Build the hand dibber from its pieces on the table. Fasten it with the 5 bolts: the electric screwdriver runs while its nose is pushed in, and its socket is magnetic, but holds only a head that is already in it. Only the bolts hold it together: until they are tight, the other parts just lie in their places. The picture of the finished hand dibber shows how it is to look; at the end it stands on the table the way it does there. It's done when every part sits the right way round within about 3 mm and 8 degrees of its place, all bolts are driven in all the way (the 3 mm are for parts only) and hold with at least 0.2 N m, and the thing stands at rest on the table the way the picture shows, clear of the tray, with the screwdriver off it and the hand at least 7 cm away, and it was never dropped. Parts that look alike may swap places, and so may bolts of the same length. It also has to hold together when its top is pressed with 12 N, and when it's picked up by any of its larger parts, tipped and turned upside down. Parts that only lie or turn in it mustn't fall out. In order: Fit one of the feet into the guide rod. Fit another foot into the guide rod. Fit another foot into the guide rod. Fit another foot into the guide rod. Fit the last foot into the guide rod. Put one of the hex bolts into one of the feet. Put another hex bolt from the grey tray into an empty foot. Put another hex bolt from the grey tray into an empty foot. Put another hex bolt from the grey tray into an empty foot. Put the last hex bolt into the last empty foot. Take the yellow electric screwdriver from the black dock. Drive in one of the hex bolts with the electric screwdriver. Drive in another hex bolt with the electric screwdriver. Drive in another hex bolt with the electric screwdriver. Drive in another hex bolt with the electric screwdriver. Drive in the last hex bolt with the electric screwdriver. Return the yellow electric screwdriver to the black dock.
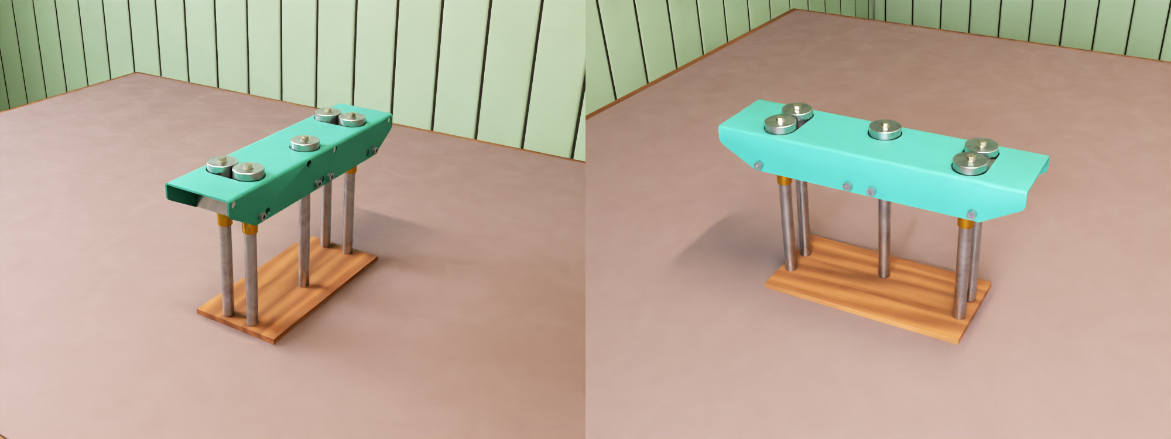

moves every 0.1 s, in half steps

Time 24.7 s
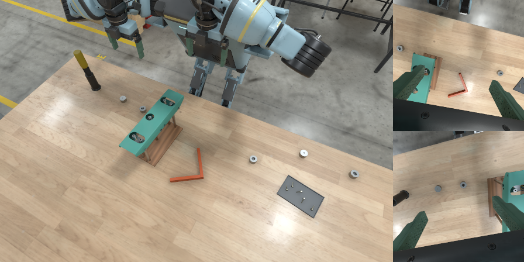C558 R434650435500600500589500454110e381630478 L507639410500600500589500454110e573610379

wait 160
E508500
E529500
E554500
E567500
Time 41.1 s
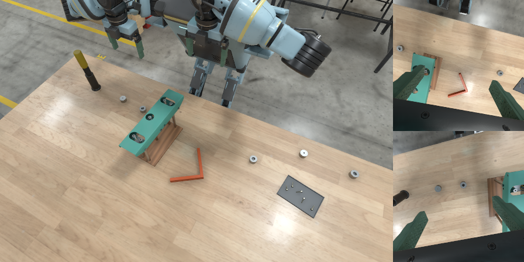C558 R434650435500600500589500454110e381630478 L507639410500600500589500454110e573610379

E558500
hold
hold
hold
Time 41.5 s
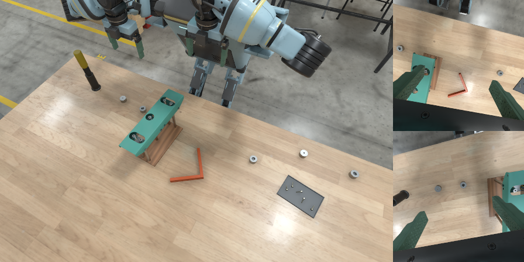C558 R434650435500600500589500454110e381630478 L507639410500600500589500454110e573610379

hold
hold
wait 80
B501502500
B506507500
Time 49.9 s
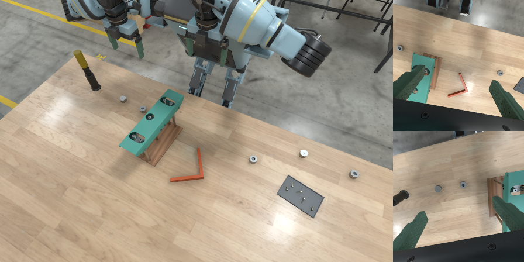C558 R434650435500600500589500454110e381630478 L507639410500600500589500454110e573610379

B511514500
B515519500
B513518500
B507510500
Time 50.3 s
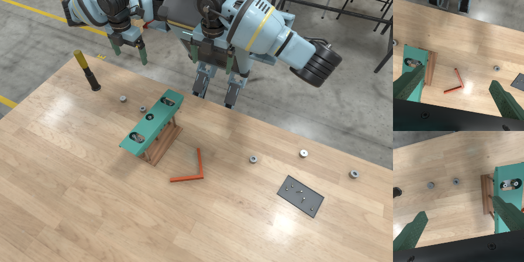C558 R439650425500600501589500454110e385630470 L511639400500600500589500454110e576610371

hold
hold
hold
hold
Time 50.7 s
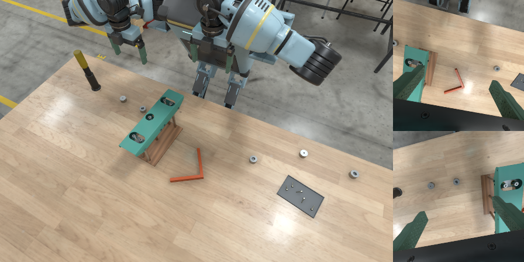C558 R438650427500600500589500454110e385630470 L511639402500600500589500454110e577610371

hold
hold
hold
hold
hold
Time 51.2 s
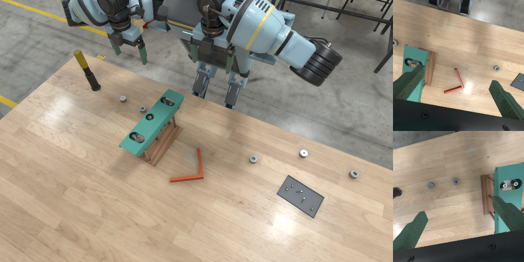C558 R438650426500600500589500454110e385630470 L511639402500600500589500454110e577610371

hold
hold
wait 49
R500502500
R500512500500502500500
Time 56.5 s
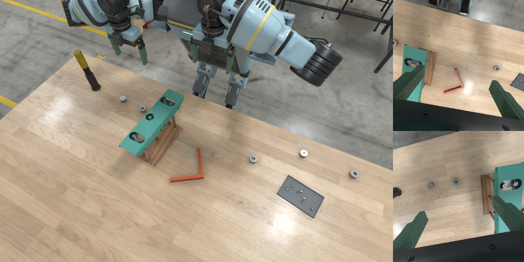C558 R438650426500600500589500454110e385630470 L511639402500600500589500454110e577610371

R498526500500506500500e493500516
R495544497500516500500e491490526
R495556495500526500500e490488532
R493566497500532500500e490490532 Le500500500
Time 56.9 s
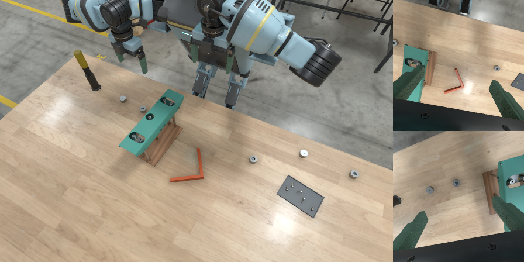C558 R437661426500600501581501442110e384629474 L511640402500600500589500454110e577611371

R492570499500534500484
R492570499498536500500e490516520
R492578501500538498476 Le500502498
R492572499500536500500e490530512
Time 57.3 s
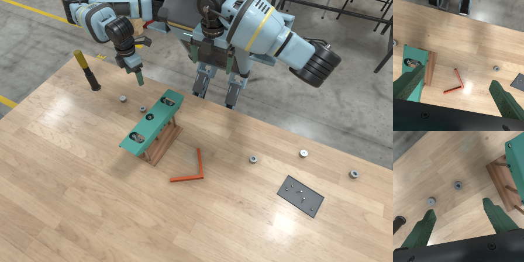C558 R436675425500600500562500422078e381632479 L511639402500600500589500454110e577611371

R494570499500536500482 Le502494500
R494578501500536500500e493542505
R492568499498536500482 Le502492502
R492574501500536500500
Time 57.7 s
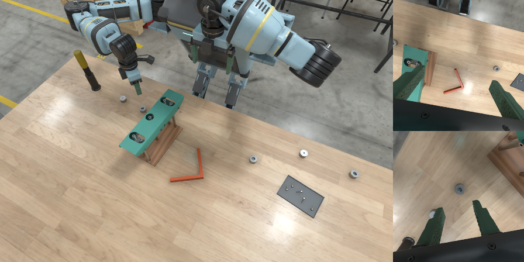C558 R434692426500600500539500408046e380639480 L511639402500600500589500454110e577611371

R495566497498536500500
R498574500500536500500
R496570499500536500500
R496570499500532500500
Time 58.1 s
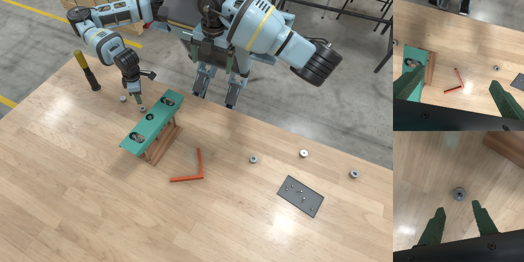C558 R433707425500600501513501401046e380646480 L511639401500600500589500454110e577610371

R498564498500526500500
R498550498500514500500
R498532498
R500514498
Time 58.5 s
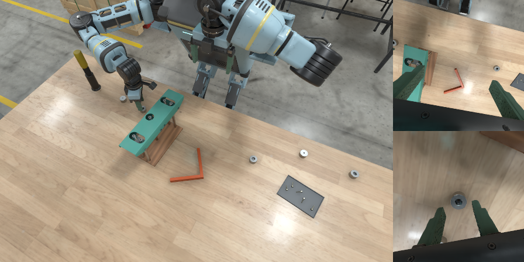C558 R433717425500600501504501400046e380652480 L511639401500600500589500454110e577610371

R500504500
hold
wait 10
R500502500
R502506500
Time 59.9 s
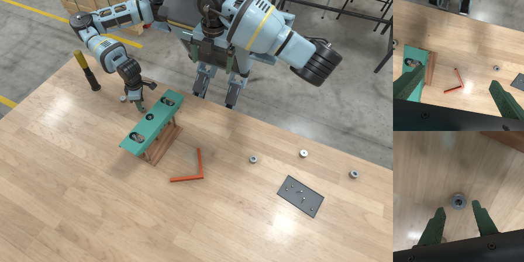C558 R433717425500600501504501400046e380652480 L511639402500600500589500454110e577610371

R502514500
R502522500
R502528500
R502524500
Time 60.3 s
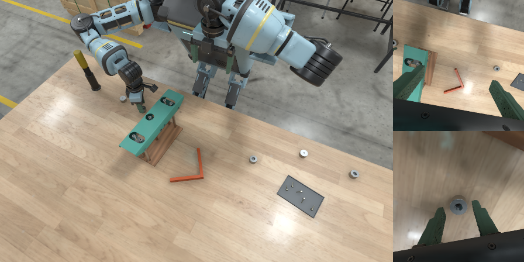C558 R433721425500600501504501400046e381654480 L511639402500600500589500454110e577610371

R500516500
hold
hold
R500500500498500500469
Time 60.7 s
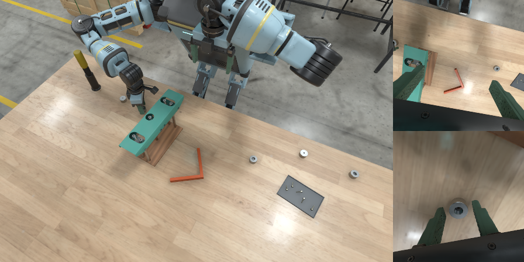C558 R433723425500600501504501400046e381655480 L511639402500600500589500454110e577610371

hold
hold
hold
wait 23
R500496500 L498502498
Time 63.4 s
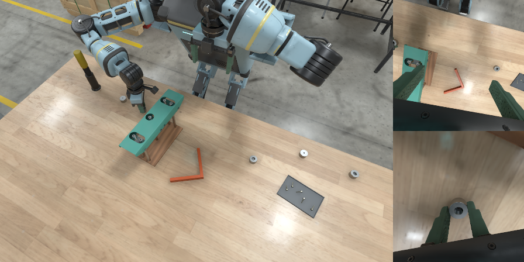C558 R433723425500600500504500400030e381655480 L511639402500600500589500454110e577610371

R500486500 L493506495501500504500
R500470498499500496500 L486510490503500507500
R505456495494500487500 L484510489509500517500
R511448492490500479500 L480510490515500526500
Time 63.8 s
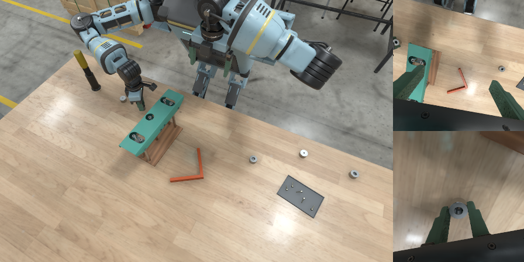C558 R433717424504600498504498400030e380653482 L508641400493600503588507454110e578613370

R518450488487500472500 L478512490516500532500
R520452486484500468500e490488545 L475512488516500534490
R520454486482502467500 L472512489518500533500
R520452486482502467500 L472510489518500533478
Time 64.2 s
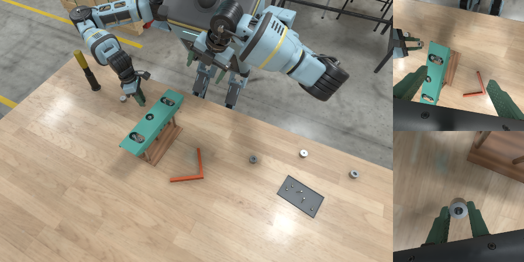C558 R437707422525596486502485401030e378651491 L503643398470594515583534456100e586623367

R520452486483500464500 L473512489519500535500
R520450486483500464500 L473510489517500536485
R522452486482500467500 L473508489516500534500
R522452486482500467500 L473508489516500534485
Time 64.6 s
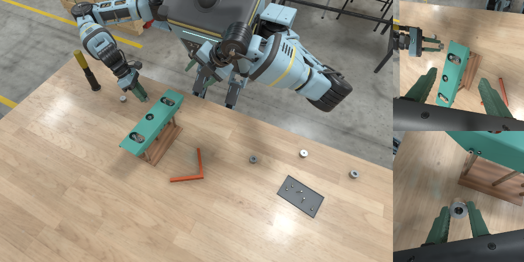C558 R442696419548584475497473404030e377652500 L497645395448581527572559462071e594634367

R522452486484500466500 L474506491519500535500
R521450484484500466500 L474506493519500535489
R521450484482500467500 L472506493518500533500
R521450484482500467500 L471506495518500533500
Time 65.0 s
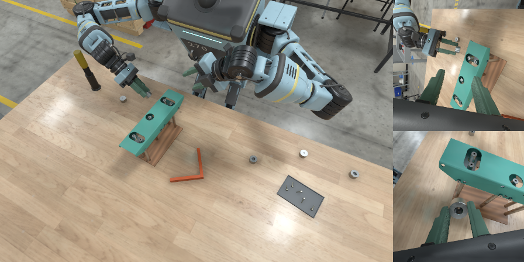C558 R447686415567566465489463408030e377653504 L491647393430561537554579472046e600646368

R521452484482500467500e500508510 L471506495519500535500e518546509
R523452481484500466500 L471506497516500534500
R523452481484500466500 L471506499516498530500
R525452483481500465500 L471506505513498524500
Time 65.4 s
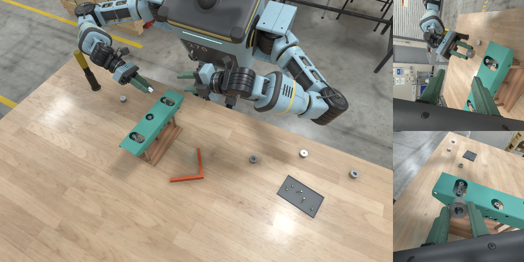C558 R451675412580543458478455413030e377656506 L485648393418538543533593483046e602655370

R527456483481500465500 L471508509507500515500
R529456480482500467500 L478508512
R530458478484500466500 L487506508
R532458478484500466500
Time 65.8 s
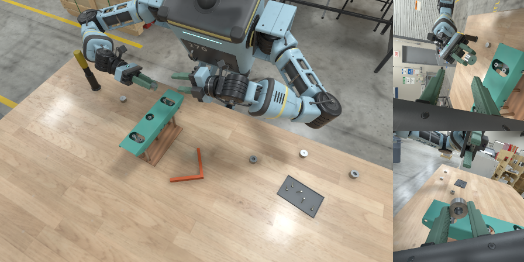C558 R457666407588516454467451419030e378664503 L480650395416531544527595485046e599659369

R533460480484500466500
R533462482482500467500
R535464481482500467500e527566471
R535466479484500466500
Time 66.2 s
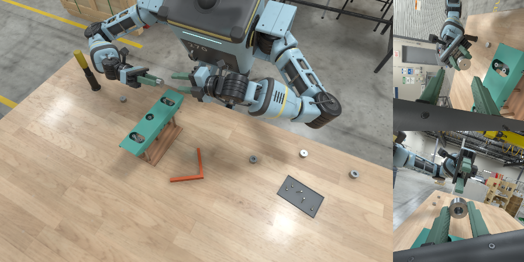C558 R465658403588488454455451426030e383677497 L480650395416531544527595485046e599659369

R537470479484502468500
R537476481487502474500
R532480484
R524486487
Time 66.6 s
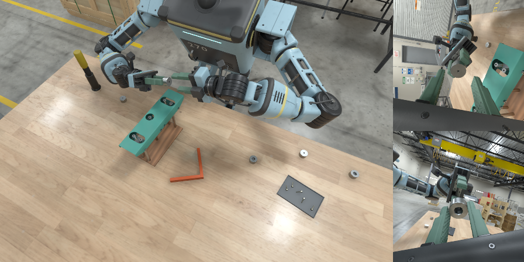C558 R472652399584469455445453430030e390689489 L480650395416531544527595485046e599659369

R513494494
hold
hold
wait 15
L496502501
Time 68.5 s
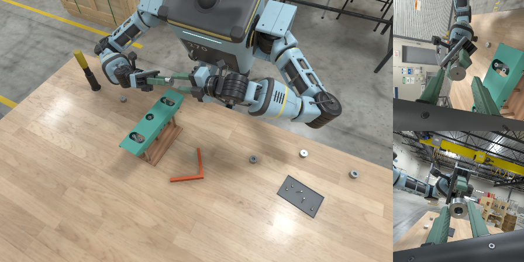C558 R474652398584469455446453430030e391689487 L480650395416531544527595485046e599659369

L493502503
L483504507
L478506510
L481508510500502500500
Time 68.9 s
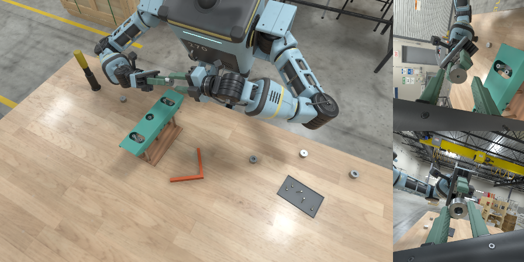C558 R474652398584469455446453430030e391689487 L477651396416531544527595485046e596659368

L489506506
hold
L498500502
L500500502502500500469
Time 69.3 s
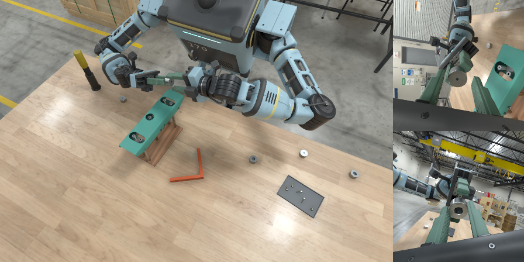C558 R474652398584469455446453430030e391689487 L476651397416531545527595485046e595660368

L500500500
hold
hold
hold
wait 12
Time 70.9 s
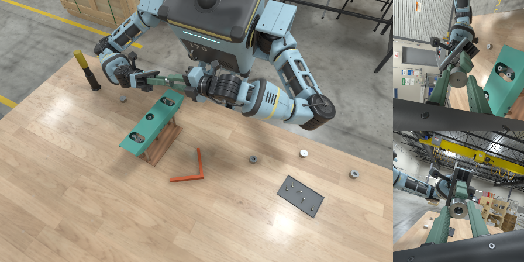C558 R474652398584469455446453430030e390688487 L476651397416530545527595486030e595660368

R500498500498498498514
R500498500498498498512
hold
hold
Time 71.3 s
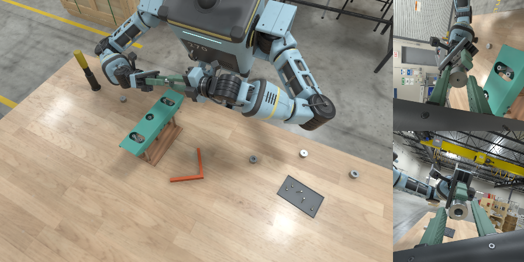C558 R474651398584468456446453430042e391689487 L476651397416531545527595486030e595660368

R498502502
R489506506
R476510513502500502500 L498500502
R461520519510500510500 L495506505498500498500
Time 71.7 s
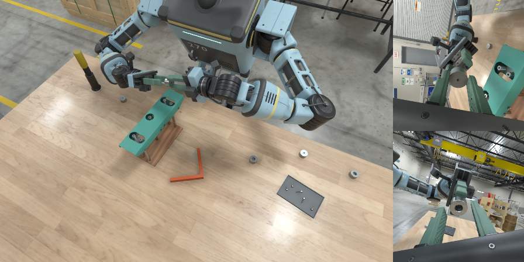C558 R470653400584470456446454429042e390689490 L476652397416531545527595486030e595660368

R452530525516500519500 L491512508495500493500
R452534527521498525500e457426551 L491516508491500483500
R458538526523498526500 L493518505487500474500
R460540526524500528500 L493520503484500468500
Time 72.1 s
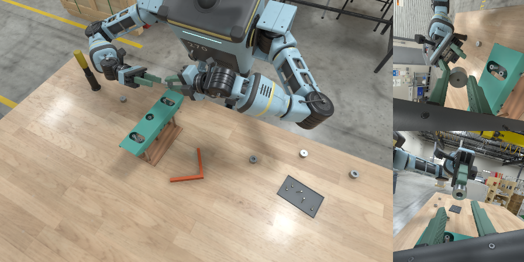C558 R460661405588493453455456422042e382675500 L474655399422546542541589479030e591655366

R460542528526500530500 L493522503482500467500
R458540528526500530500 L493522503482500467500
R460538528526500530504 L495522505482500467500e454446492
R460538526524502530500 L497520505481500465500
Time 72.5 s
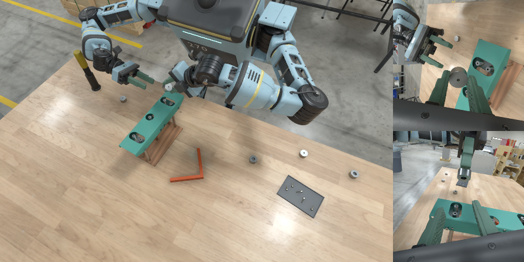C558 R452669411586521454464463415046e378662508 L472660399436569534561572468030e581645364

R458538526524502530497 L497520505481500465500
R456540526526502530500 L494520503483498464500
R456540526526504530500 L496520503484500466500
R456540528524504530500 L498520502482500467500
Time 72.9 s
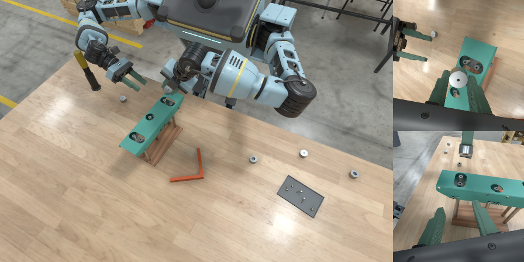C558 R442678417578547458469472409046e377655513 L472665400456587524577550460030e569635364

R457540530524504530503 L500522502481500465500
R457540530524504530500 L500520502481500465500
R456538528524504530496 L502520500482500467500e440460517
R455538531524506530500 L502520500482500467500
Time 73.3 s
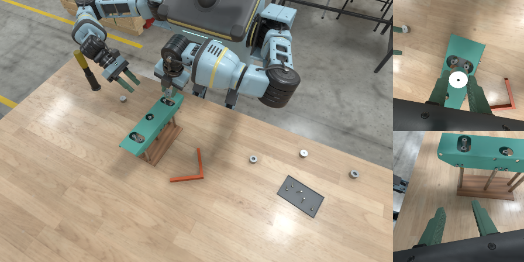C558 R433686424564569466471481406045e377651516 L472669400480597511586523455030e556627367

R455540531522506530500 L504522499482500467500
R455542533522506532500 L504528501484500470500
R457538530522506532500 L500530500488500478500
R457538530522506530500 L500532500494500489500
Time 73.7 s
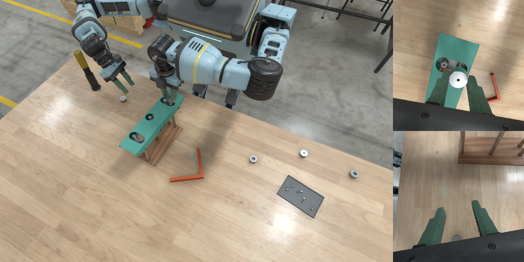C558 R423695431544587477470490405045e377649517 L472675400500600501589500454030e544623370

R456540528522508530504 L502528500
R458540528520508533500 L502514500500500500500
R460538526520508533500 L500504500
R458540526520508533497
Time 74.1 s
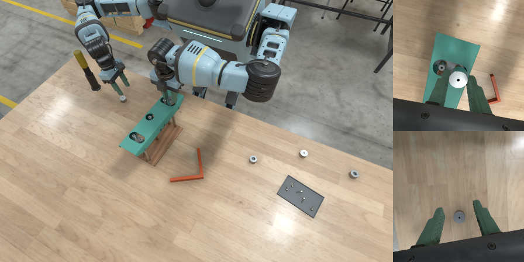C558 R414703436521597489465497406047e377650516 L472678400500600500589500454030e544625370

R458544524518508531500
R464548523516506530500
R471548520515506526500
R484542511509504515500
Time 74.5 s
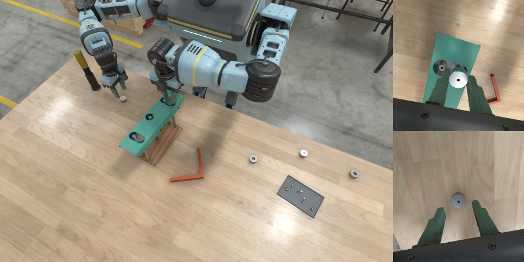C558 R407713441501600500461500408046e377652513 L472678400500600500589500454030e543625370

R494532503e499504492
R498518500 Le502494502
hold
hold
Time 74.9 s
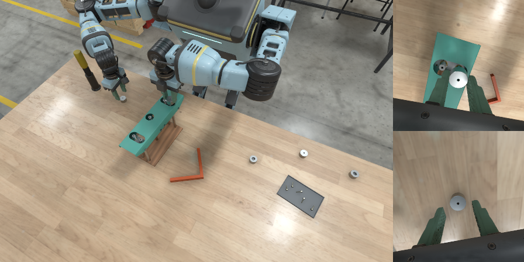C558 R407717441501600500461500408046e377653512 L472678400500600500589500454030e544624371

hold
hold
hold
hold
hold
hold
hold
L500500500
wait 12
L500502500
L502506502
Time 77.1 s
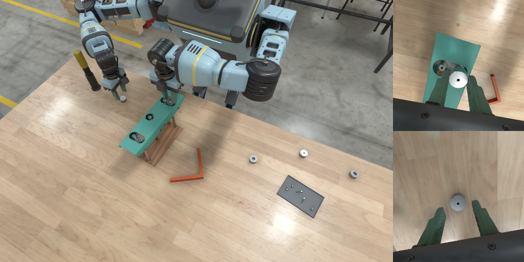C558 R407717441501600500461500408046e377653512 L472679400500600500589500454030e544624371

L502510502
L502508500
L500504500
L500502500
hold
L500504500
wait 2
L500506500
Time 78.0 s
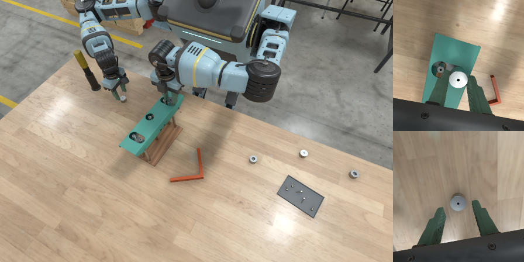C558 R407717441501600500461500408046e377653512 L473680400500600500589500454030e544625370

hold
L500500500
hold
hold
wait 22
